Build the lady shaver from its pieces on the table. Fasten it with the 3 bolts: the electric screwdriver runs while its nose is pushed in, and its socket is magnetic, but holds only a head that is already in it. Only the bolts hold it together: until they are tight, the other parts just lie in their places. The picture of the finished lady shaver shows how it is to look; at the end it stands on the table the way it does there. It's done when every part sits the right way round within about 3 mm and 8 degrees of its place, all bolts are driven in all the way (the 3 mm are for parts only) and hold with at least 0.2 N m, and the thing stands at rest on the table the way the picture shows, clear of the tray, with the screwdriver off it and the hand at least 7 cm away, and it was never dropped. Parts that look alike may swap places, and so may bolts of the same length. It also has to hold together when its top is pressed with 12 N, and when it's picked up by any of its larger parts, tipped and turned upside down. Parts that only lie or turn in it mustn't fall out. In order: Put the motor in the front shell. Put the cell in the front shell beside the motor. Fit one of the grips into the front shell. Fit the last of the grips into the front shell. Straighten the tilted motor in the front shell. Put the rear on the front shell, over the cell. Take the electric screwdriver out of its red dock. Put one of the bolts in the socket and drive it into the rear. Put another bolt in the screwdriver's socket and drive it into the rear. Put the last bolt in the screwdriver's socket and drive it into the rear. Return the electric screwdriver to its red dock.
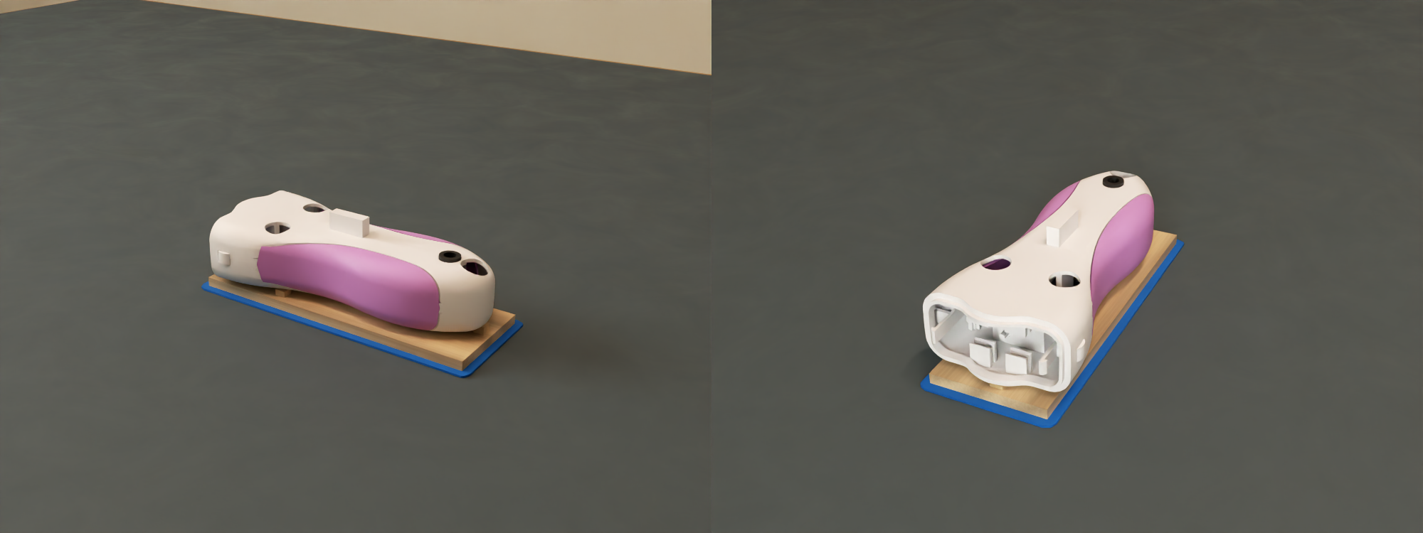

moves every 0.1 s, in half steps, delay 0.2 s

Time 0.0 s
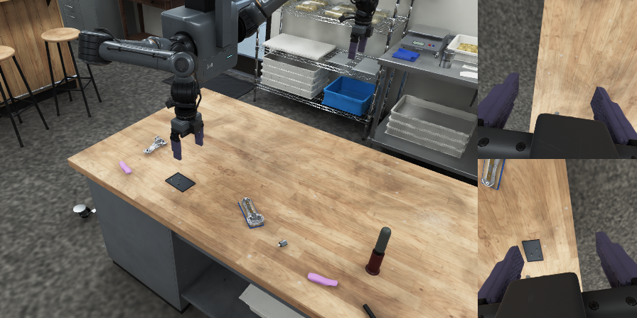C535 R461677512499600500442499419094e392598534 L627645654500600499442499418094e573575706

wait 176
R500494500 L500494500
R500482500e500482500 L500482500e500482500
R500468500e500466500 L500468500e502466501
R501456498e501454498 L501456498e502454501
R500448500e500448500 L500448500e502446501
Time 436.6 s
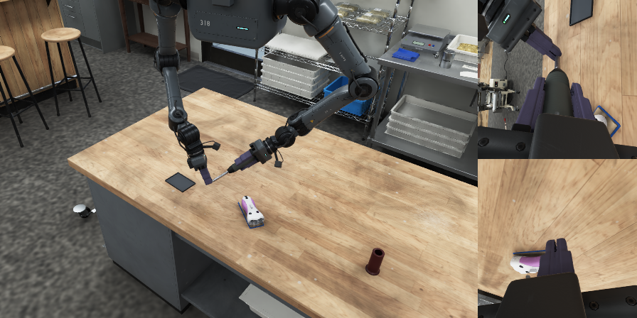C535 R473742549536590477492527596001e426647634 L501724556417552480542582539032e608631555

L497498500525482506500
L499498502525482506500
L500498500525482506500
L500500500524484507500
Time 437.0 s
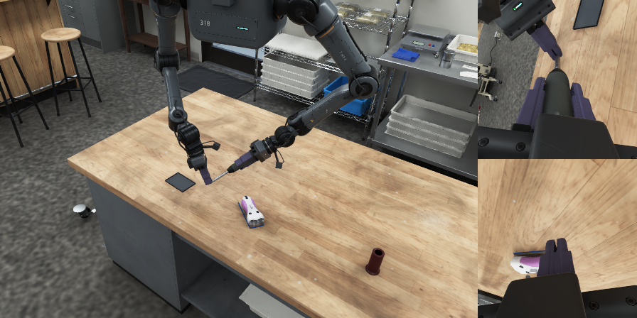C535 R473742549536591477492527596002e426647634 L501724556417552479532574559032e608631557

L501500498524484507500
L500500500527482507500
L500500500527482507500
L500500500525484506500
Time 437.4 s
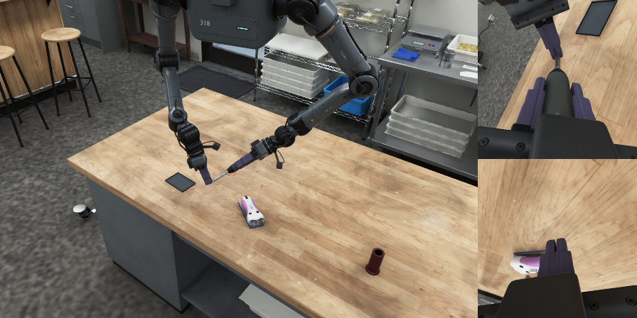C535 R473742549536590477492527596001e426647634 L501724556417552479520561576032e608631559

L498498499525484506500
L498498499525484506500
L500500500524482507500e499502502
L500500500524482507500
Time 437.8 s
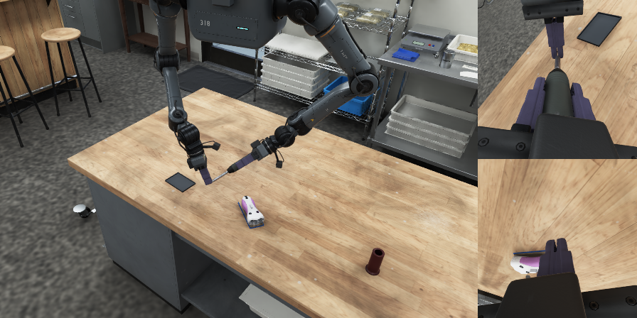C535 R473742549536591477492527596001e426647634 L501724556417552480507545589032e608630561

L498500499525484506500
L498500499527484507500
L498500499526484509500
L498500499518488506500
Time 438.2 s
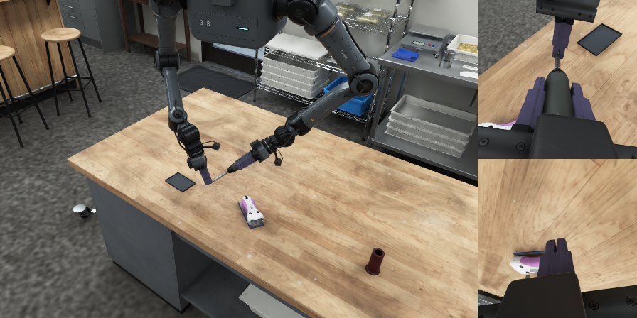C535 R473743549536591477492527596002e426647634 L501724556417552479493526596032e608630561

L498500499509494501500
hold
hold
hold
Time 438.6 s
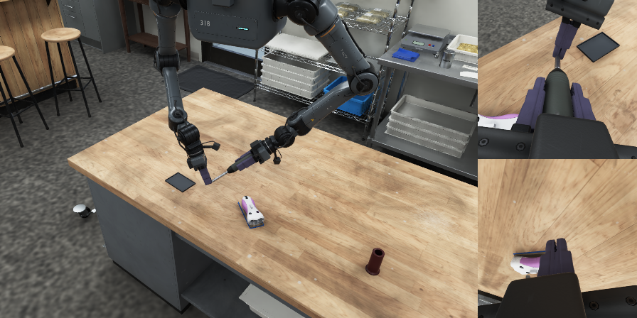C535 R473743549536591477492527596001e426647634 L501724556417552479485515598032e608630563

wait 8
R502498501500500500514
R502500501500500500511
hold
hold
hold
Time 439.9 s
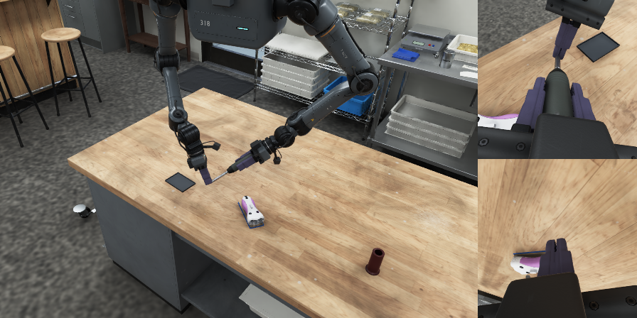C535 R473743549535591477492527596001e426647634 L501725556417552479485515598032e608630563

R498500499
hold
hold
hold
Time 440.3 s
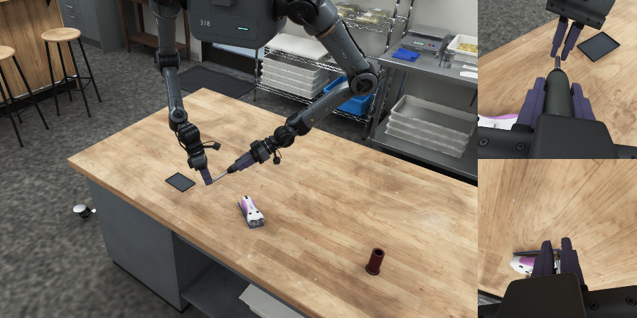C535 R473742549536591477492527596012e426647634 L501725556417552479485515598032e608630563

hold
hold
hold
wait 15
L502498501
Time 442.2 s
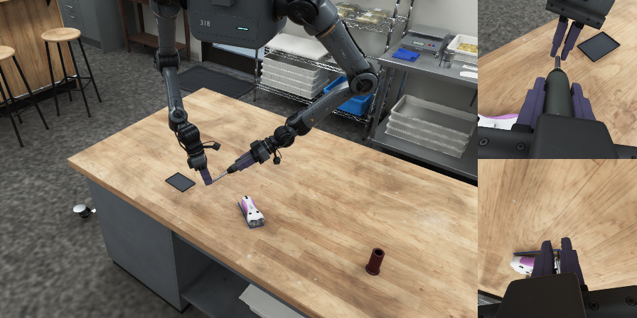C535 R473743549536591477492527596012e426647634 L501725556417552479485515598032e608630563

L510492503
L523486506
R496502499 L531480508
R487506498 L533474506
R482506494 L522472479490498490500
